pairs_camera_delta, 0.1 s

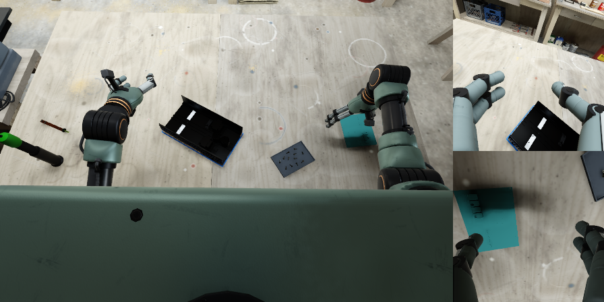R 446 -109 808, 5 36 93, -100 4 3, 123, tips 0 -71 146, 12 69 146, -12 69 146. L -264 -209 650, -2 -67 74, 98 -16 -13, 62, tips 0 40 145, 12 -39 147, -12 -39 146. Base. Camera 830, 0 -36 -93

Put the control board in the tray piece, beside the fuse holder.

R: position x=-1 y=+0 z=+0 rotation rx=+0.0 ry=+0.1 rz=-0.1 grip=+1 thumb thumb_x=+0 thumb_y=+0 thumb_z=+0 index index_x=+0 index_y=+0 index_z=+0 middle middle_x=+0 middle_y=+0 middle_z=+0 | L: position x=-1 y=+0 z=+1 rotation rx=+0.0 ry=+0.1 rz=+0.0 grip=-1 thumb thumb_x=+0 thumb_y=+0 thumb_z=+0 index index_x=+0 index_y=+0 index_z=+0 middle middle_x=+0 middle_y=+0 middle_z=+0 | base forward=+4 left=-43 turn_left=+0.0
